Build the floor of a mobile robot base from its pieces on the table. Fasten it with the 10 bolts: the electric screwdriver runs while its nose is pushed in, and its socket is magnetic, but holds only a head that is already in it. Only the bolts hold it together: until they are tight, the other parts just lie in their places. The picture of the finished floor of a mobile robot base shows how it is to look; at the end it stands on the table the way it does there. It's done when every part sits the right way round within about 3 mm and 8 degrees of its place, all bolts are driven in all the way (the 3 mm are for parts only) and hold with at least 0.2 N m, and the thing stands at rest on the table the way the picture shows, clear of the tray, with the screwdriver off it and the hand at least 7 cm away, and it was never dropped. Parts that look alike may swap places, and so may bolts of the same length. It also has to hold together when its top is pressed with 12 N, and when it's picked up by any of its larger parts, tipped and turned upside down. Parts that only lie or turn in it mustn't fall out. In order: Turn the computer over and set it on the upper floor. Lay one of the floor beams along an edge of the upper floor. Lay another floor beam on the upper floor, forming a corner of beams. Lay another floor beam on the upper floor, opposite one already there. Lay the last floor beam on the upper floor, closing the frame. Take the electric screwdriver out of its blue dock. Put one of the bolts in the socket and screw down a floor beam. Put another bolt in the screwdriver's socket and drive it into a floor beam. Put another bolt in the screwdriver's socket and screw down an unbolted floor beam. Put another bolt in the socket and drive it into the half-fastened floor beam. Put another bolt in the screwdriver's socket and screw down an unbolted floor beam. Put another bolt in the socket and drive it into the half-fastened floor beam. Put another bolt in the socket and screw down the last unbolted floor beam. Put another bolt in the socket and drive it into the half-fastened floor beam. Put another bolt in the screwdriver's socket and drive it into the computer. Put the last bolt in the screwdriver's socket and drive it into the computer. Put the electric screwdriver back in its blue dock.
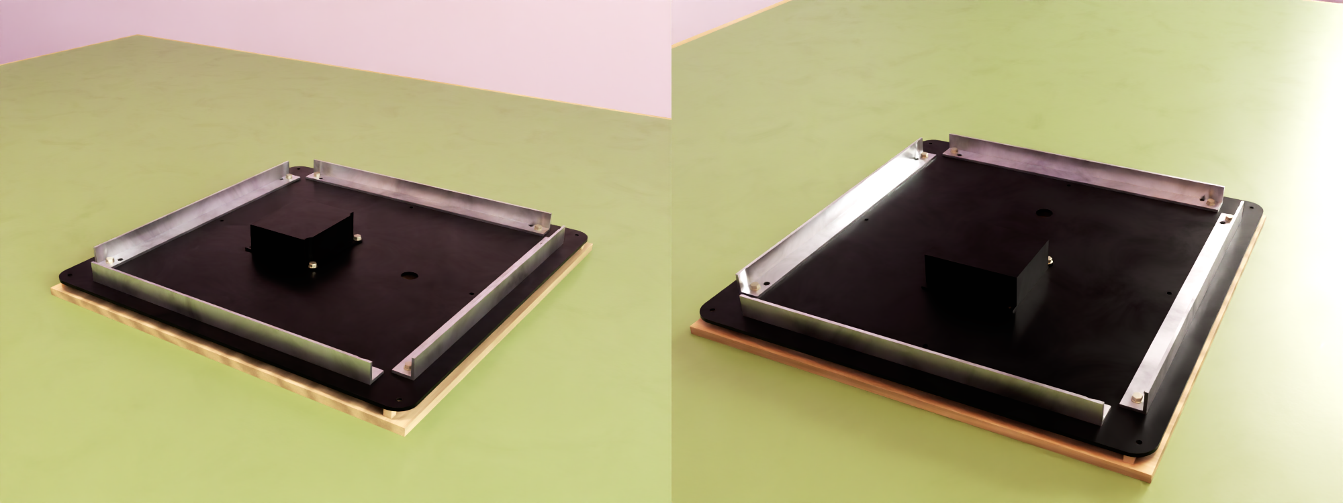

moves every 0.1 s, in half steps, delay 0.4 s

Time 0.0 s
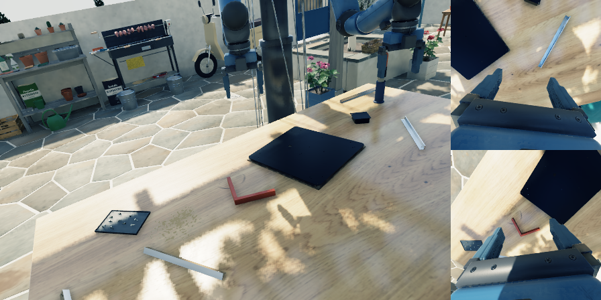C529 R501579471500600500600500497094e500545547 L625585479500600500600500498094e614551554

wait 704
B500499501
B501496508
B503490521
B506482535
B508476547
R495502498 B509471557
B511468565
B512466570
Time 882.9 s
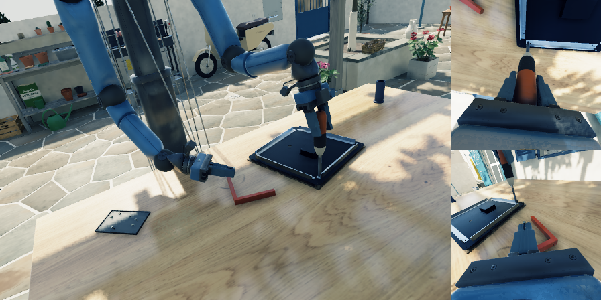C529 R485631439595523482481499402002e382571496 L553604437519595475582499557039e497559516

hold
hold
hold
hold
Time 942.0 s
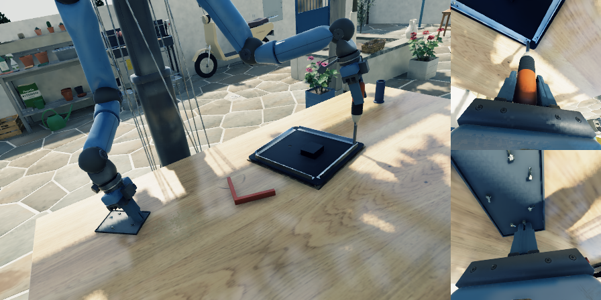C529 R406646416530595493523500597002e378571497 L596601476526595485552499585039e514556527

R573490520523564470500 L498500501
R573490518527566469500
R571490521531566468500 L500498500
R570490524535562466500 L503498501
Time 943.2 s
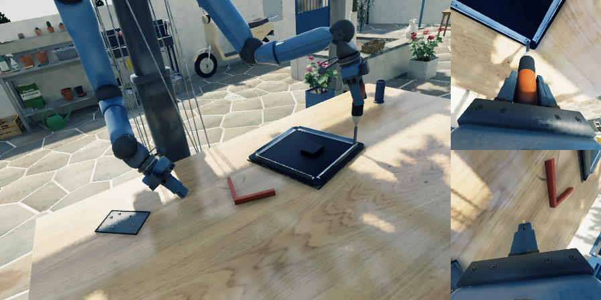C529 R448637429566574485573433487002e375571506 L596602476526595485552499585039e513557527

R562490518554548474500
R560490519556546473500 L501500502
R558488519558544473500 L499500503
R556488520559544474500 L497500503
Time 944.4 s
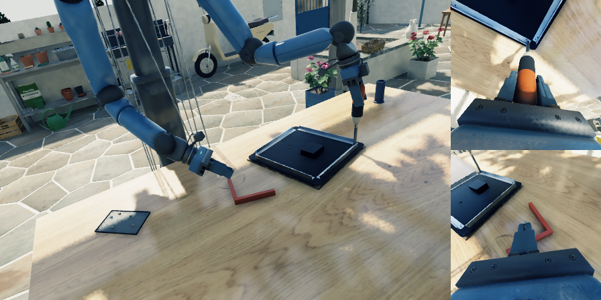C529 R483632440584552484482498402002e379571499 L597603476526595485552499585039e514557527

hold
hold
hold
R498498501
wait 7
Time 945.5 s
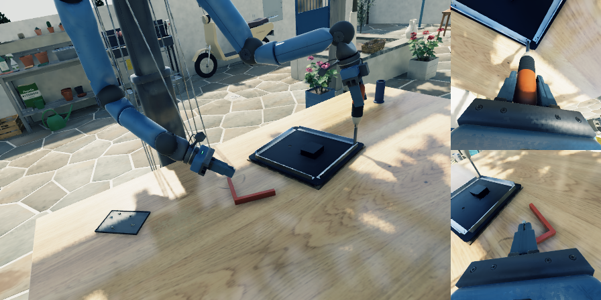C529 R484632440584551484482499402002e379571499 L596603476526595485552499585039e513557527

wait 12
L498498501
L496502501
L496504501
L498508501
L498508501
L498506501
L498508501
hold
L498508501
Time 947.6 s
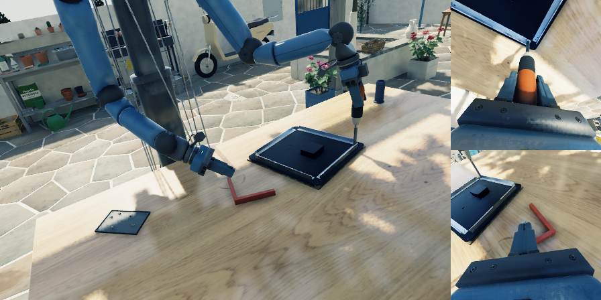C529 R483632440584551484482499402002e379571499 L596604476527595485552499585039e513557527

hold
L498508501
hold
hold
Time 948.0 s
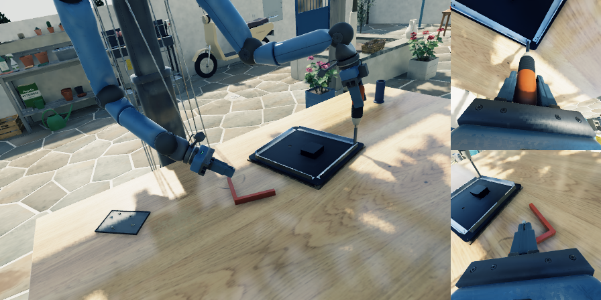C529 R484632440584551484482499402002e379571499 L596604476527595485552499585039e513557527

L498510501
hold
L498510501
hold
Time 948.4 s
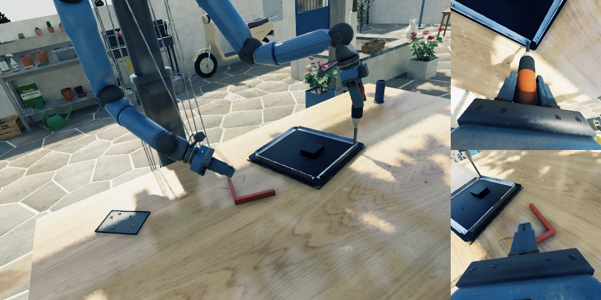C529 R484632440584551484482499402002e379571499 L596604476527595485552498585039e513557527

L500510500
hold
L499510503
L499510503
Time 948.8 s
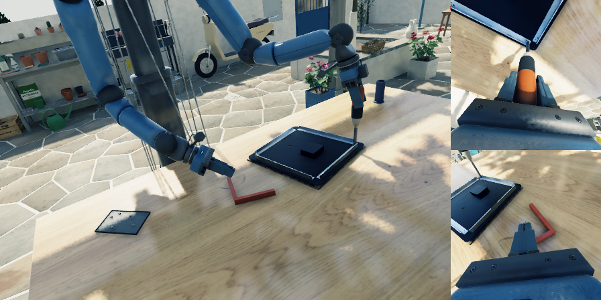C529 R483632440584551484482499402002e379571499 L596604476527595485552498585039e513557527

hold
hold
hold
hold
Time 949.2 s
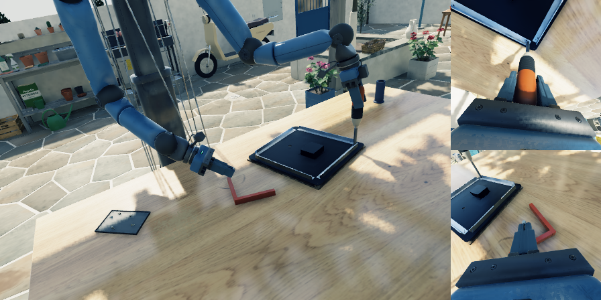C529 R483632440584551484482499402002e379571499 L596605476527595485552499585039e513557527

hold
hold
hold
hold
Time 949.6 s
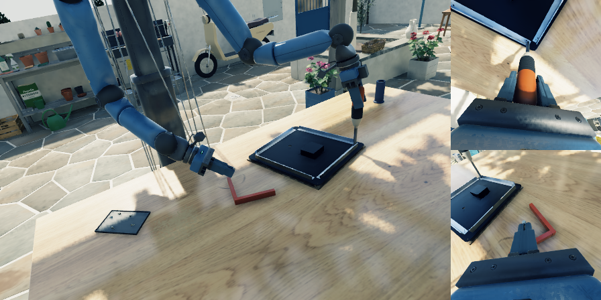C529 R483632440584551484482499402002e379571499 L596605476527595485552499585039e513557527

hold
hold
hold
hold
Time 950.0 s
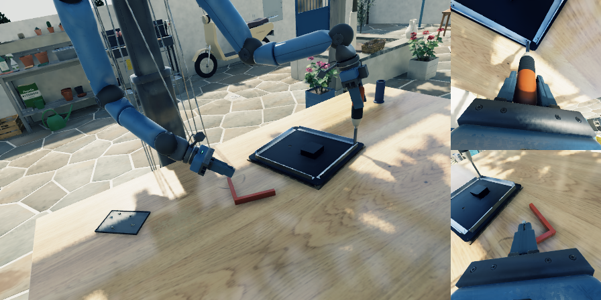C529 R483632440584551484482499402002e379571499 L596605476527595485552499585039e513557527

hold
hold
L498508501501500502500
hold
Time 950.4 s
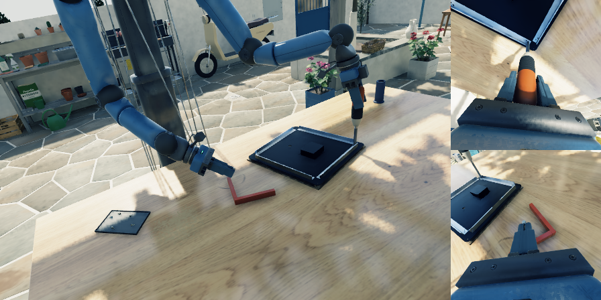C529 R483632440584551484482499402002e379571499 L596605476527595485551499586039e513557527

hold
hold
hold
hold
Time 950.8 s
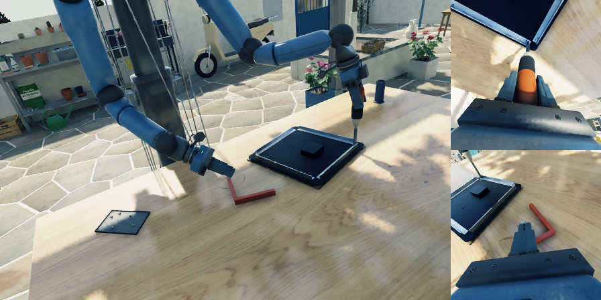C529 R483632440584551484482499402002e379571499 L596605476527595485552499585039e513557527

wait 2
L500504500
L500500500
L498498501
L498498501
L498498501
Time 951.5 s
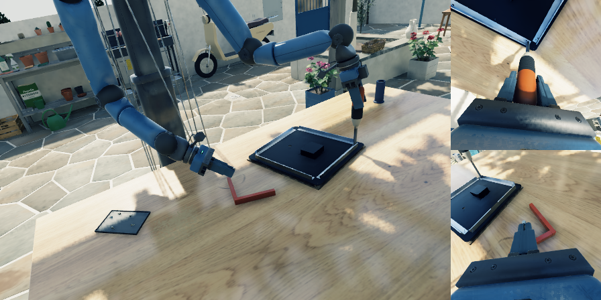C529 R483632440584551484482499402002e379571499 L596605476527595485552499585039e513557527

hold
L500500500
L500504500
L498508501
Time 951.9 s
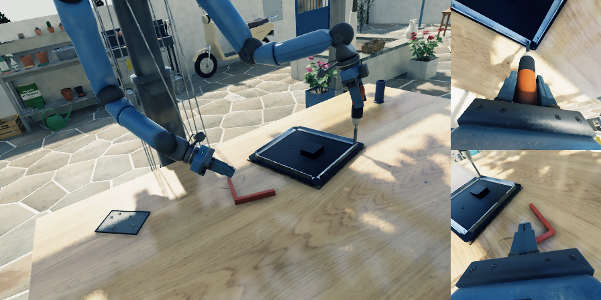C529 R484632440584551484482499402002e379571499 L596604476527595485552499585039e513557527

L498512501
L498512501
hold
hold
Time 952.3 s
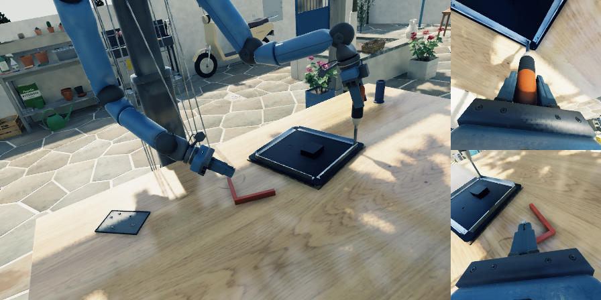C529 R484632440584551484482499402002e379571499 L596604476527595485552499585039e513557527

hold
hold
hold
hold
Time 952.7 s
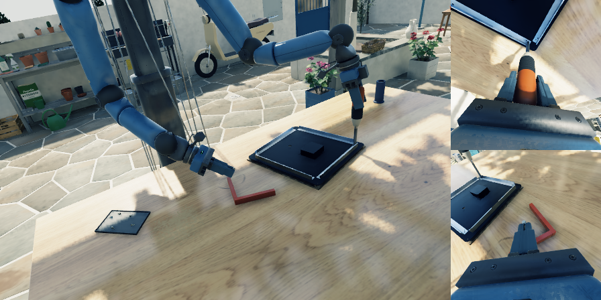C529 R483632440584551484482499402002e379571499 L596605476527595485552498585039e513557527

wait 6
L500502500
L500492500
L501480502
L500468500
L483452495500504500500
L459450485500510500500
L434460475500516500500
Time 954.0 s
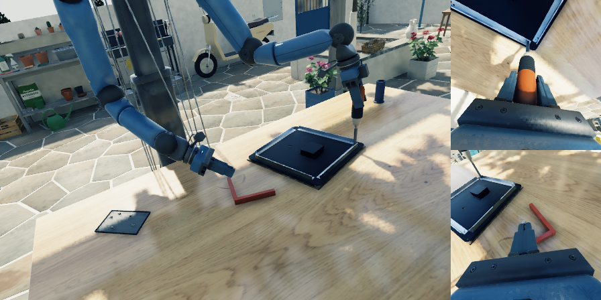C529 R484632440584551484482499402002e379571499 L596604476527595485552499585039e513557527

L414472467500522500500
L405484466500524500500
L405484466500524500500
L406482468500526500500
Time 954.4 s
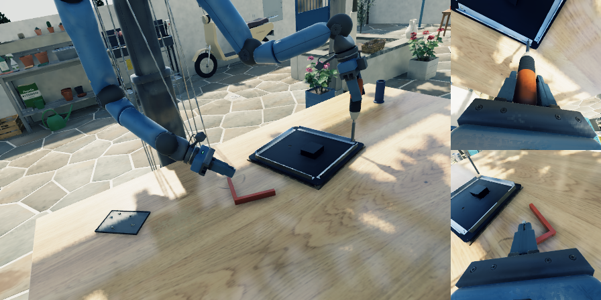C529 R484632440584551484482499402002e379571499 L591595474525595484557499582039e510558527

L404482469500526500500
L403482467499524503500
L405480466498526501500
L405482466500526500500
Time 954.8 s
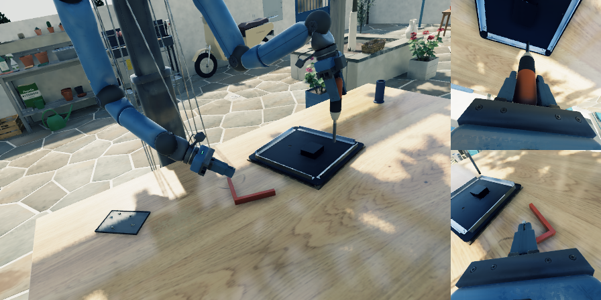C529 R484632440584551484482499402002e379571499 L570591466522595480571498571039e499563528

L407486466500526500500
L408486463500526500500
L404484464501526502500
L403480467499526503500
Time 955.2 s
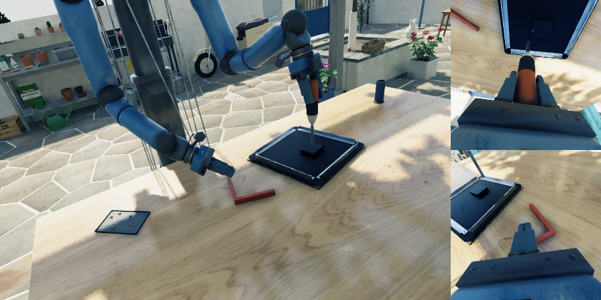C529 R484632440584551484482499402002e379571499 L549588459518595476583499556039e491566529

L401480468498526501500
L403480467500526500500
L406480468500524500500
L406482468498522501500
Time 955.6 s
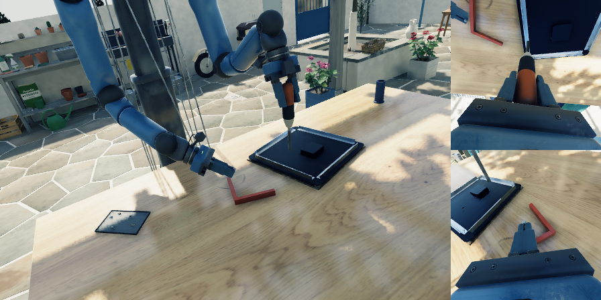C529 R484632440584551484482499402002e379571499 L528585451512596473592499538039e485566528

L406486468500520500500
L413492472500514500500
L425500476
L444504482
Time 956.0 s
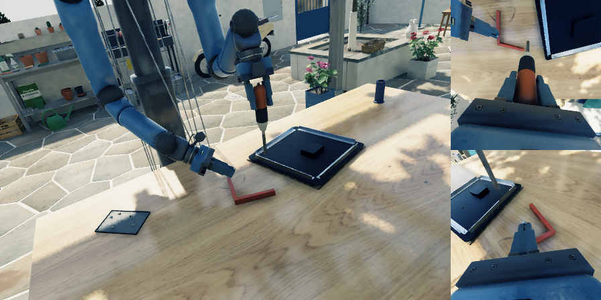C529 R484632440584551484482499402002e379571499 L507581444507595471598499520039e480566525

L464502490
L483498495
hold
L500496500500502500500
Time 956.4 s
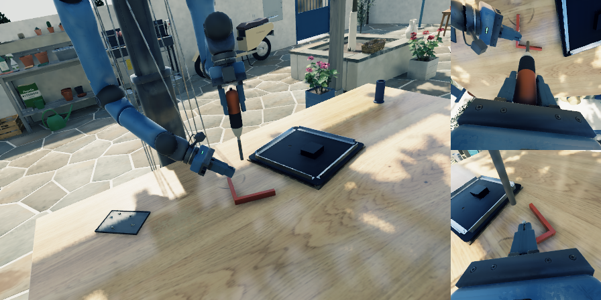C529 R484632440584551484482499402002e379571499 L489580438505595470599498512039e476566523

hold
hold
hold
hold
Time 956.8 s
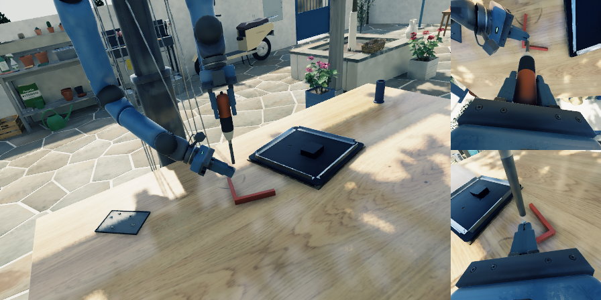C529 R484632440584551484482499402002e379571499 L486581437505595470599499512039e475566522

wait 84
L499498503
L497504503
L498510505
L499512504
L499512503
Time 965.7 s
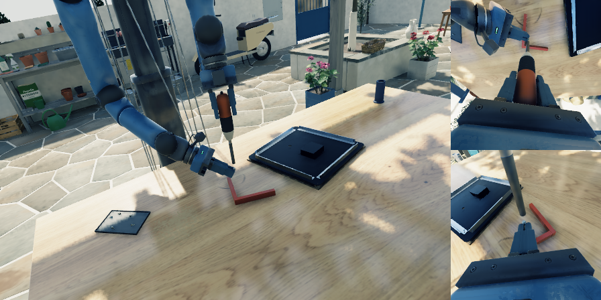C529 R484632440584551484482499402002e379571499 L486581436505595470599499511039e475565522

hold
L500500500
L500498500
hold
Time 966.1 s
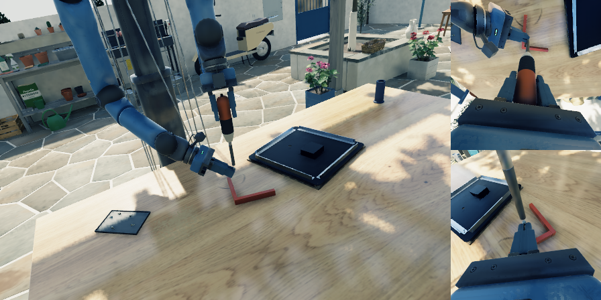C529 R484632440584551484482499402002e379571499 L485584437505595470599499511039e475566524

hold
hold
hold
hold
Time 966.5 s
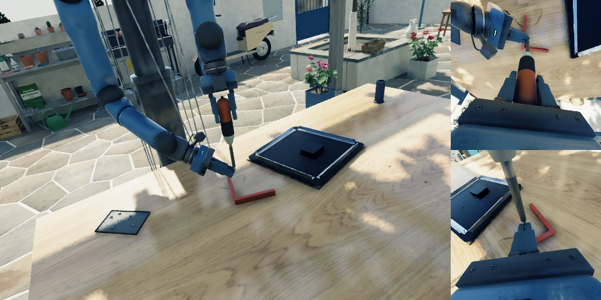C529 R484632440584551484482499402002e379571499 L485584437505595470599499511039e475566524

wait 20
L499500503
L499504503
L498506501
R501498502 L498506501
R503496501498500490500 L498504501
R504494501496500476500 L498506501
R504494499494500470500 L498508501
R504494499494500470500 L498508501
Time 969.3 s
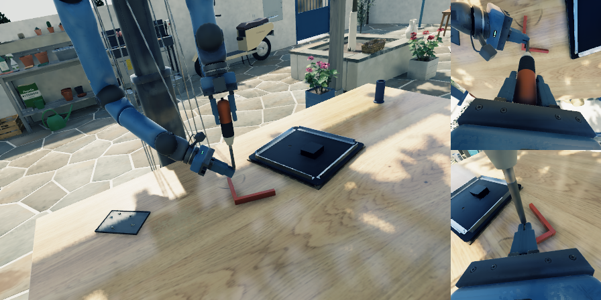C529 R484632440584551484482499402002e379571499 L485586437505595470599498511039e475566525

R502492499495500474500 L498508501
R502492499496500482500
R502492499496500489500
R502494499498500490500 L498504501
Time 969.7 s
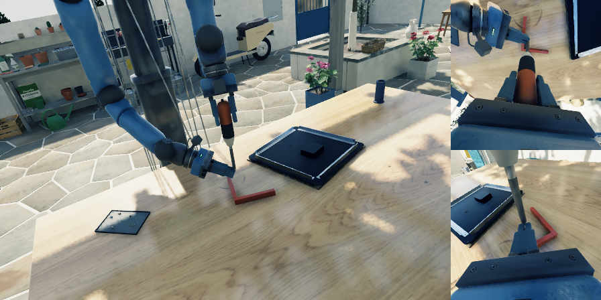C529 R484632440591537483482500402002e381571498 L485587437505595471599498511039e475567525

R502494499497500486500
R503494501495500481500
R504494501496498476500
R506494500496500472500 L499506503
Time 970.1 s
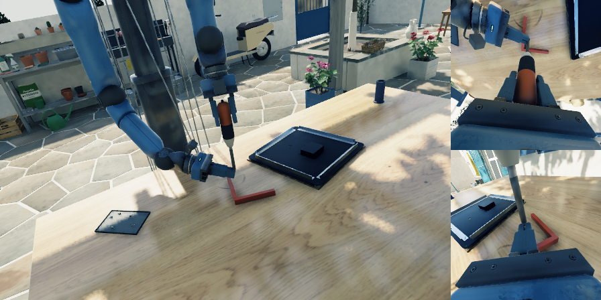C529 R485632440595526482481499402001e382571496 L485587437505595471599498511039e475567526

R504494499496500476500 L500506500
R502492499496500482500
L502504499
R500494500498500494500 L501504502
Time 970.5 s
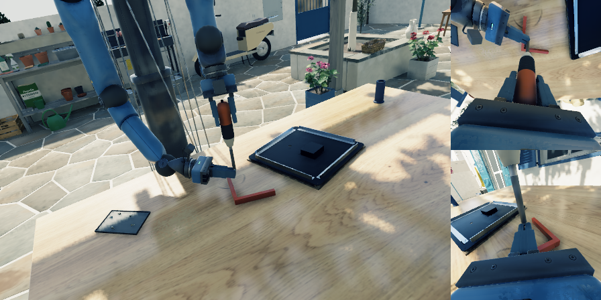C529 R485632440598511482482499402002e388570490 L485587437506595470599498511039e475567526

L499500503
L499496503
hold
hold
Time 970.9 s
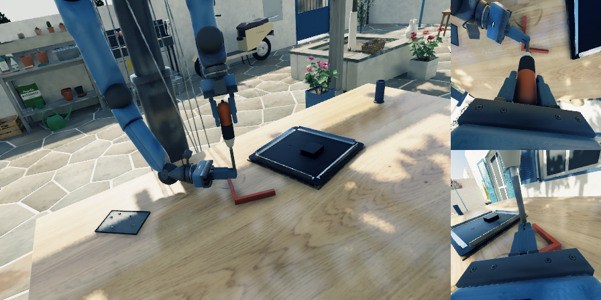C529 R486631439598501481481499402002e392568486 L485587437505595471599498511039e475567525

hold
hold
R501496502
hold
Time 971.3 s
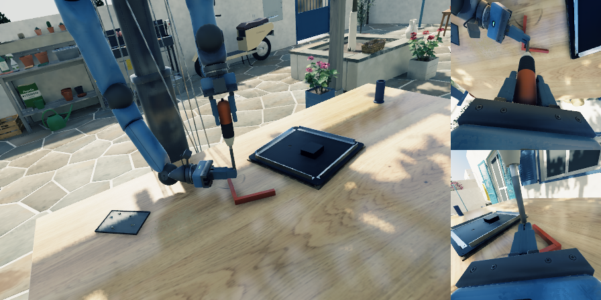C529 R486631439598500481481499402002e393568485 L485586437505595470599498511039e475567525

hold
hold
hold
hold
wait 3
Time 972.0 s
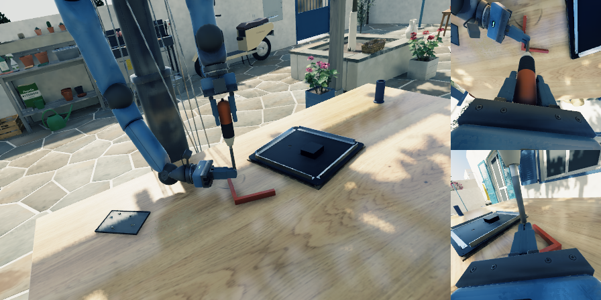C529 R486631440598500481481499402002e393568485 L485586437505595470599498511039e475567525

hold
hold
hold
hold
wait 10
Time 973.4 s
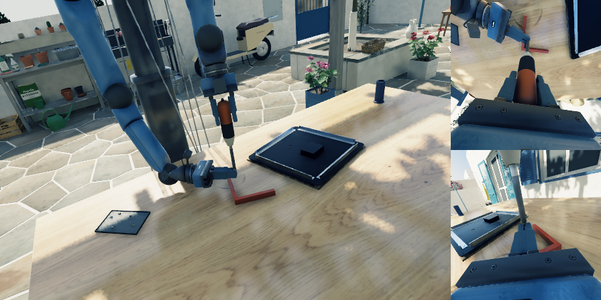C529 R486631440598500481481499402002e393568485 L485586437505595470599498511039e475567525

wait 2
L499496503
L501486502
L500478500
L500472500
L502478499
R498502501 L500488500
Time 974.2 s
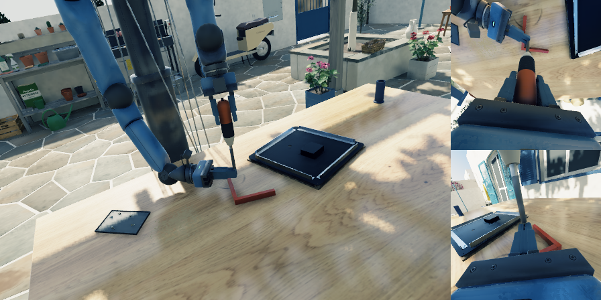C529 R486631439598499481481499402002e393568485 L485585437505595470599498511039e475566525

L500494500
hold
hold
hold
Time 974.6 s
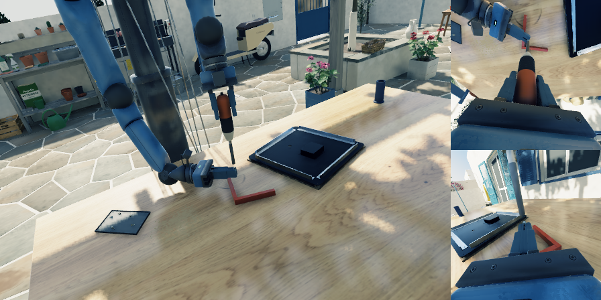C529 R486631439598499481481499402002e393568485 L486581437505595471599499511039e475566523

hold
hold
hold
hold
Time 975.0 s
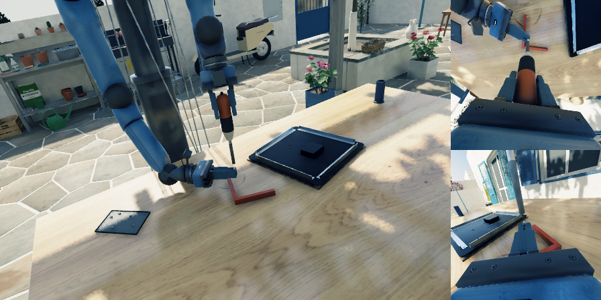C529 R486631439598500481481499402002e393568485 L486581437505595470599499511039e475566523

hold
hold
hold
hold
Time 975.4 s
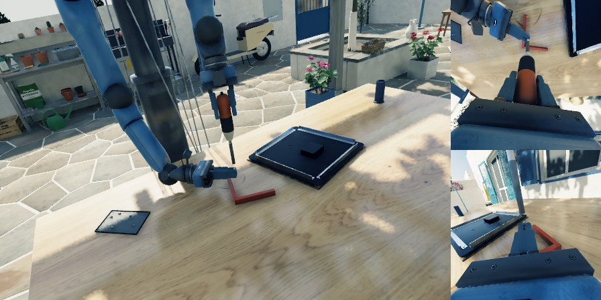C529 R486631439598500481481499402002e393568485 L486581437505595470599499511039e475566523

hold
hold
hold
hold
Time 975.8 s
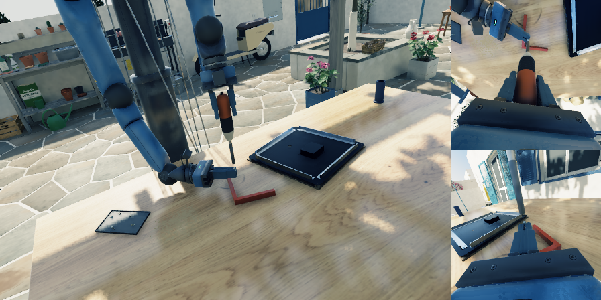C529 R486631439598500481481499402002e393568485 L486581437505595470599499511039e475566523

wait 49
R501500502501500504500 L500500500
R501500502503500508500 L500506500
R497500503504498516500 L501510502
R495502504506498528500 L501512502
R494502502506500534500 L499510503
R494500500506500534500 L499504503
R494498500507500531500
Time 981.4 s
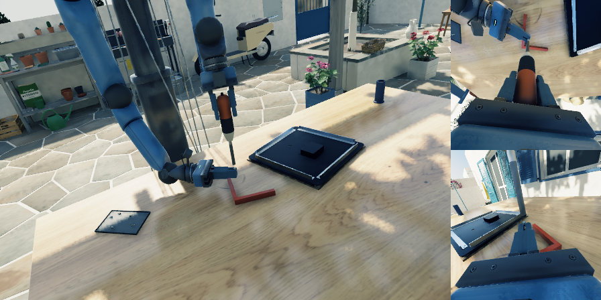C529 R486631439598503481481500402002e391569487 L486582437505595470599499511039e475566523

R496498499507500525500
R496500499504502518500
hold
R499500503501500502500
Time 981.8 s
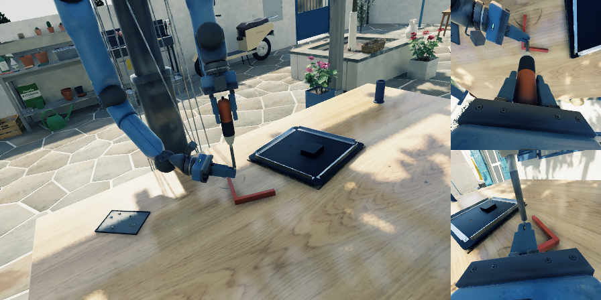C529 R485632440594529483483500402002e381571497 L486585437505595470599499511039e475566524

hold
hold
R500500500
hold
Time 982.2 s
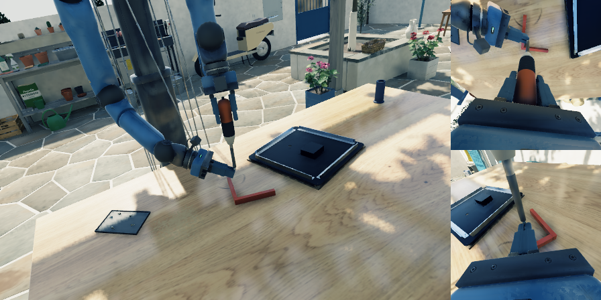C529 R484632440590540483482500402002e380571499 L486585437505595470599499511039e475566524

hold
hold
hold
hold
hold
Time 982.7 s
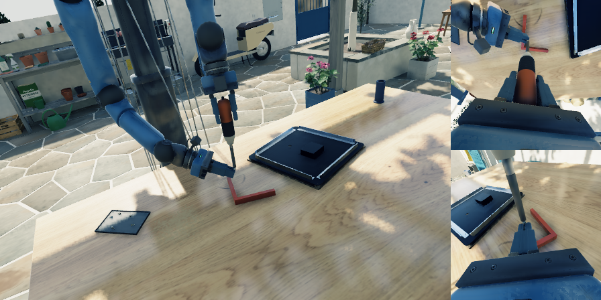C529 R484632440590540483482500402002e380571498 L486585437505595470599499511039e475566524

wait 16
R498498501498500501500 L498502501
L498504501
R500500500 L498504501
R500500500499500498500 L498502501
R501500502497500492500 L498502501
R503498501496500484500 L498504501
R504496501496500478500 L499506503
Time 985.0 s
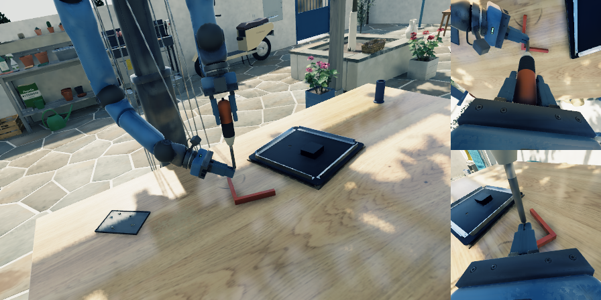C529 R484631440590540483482499402002e380571499 L486586437505595470599499511039e475566525

R504494499496500476500 L499506503
R503492497495500481500 L499506503
R501492497497500486500
R502492499498500490500
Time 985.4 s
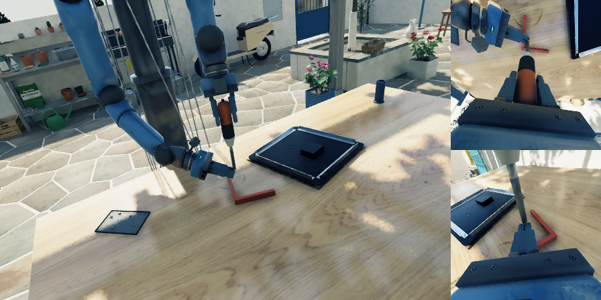C529 R484632440592535483482499402002e381571498 L485587437505595471599499511039e475566525

R503494501497500492500 L498504501
R503496503498500490500
R503494501497500486500
R503494501495500481500
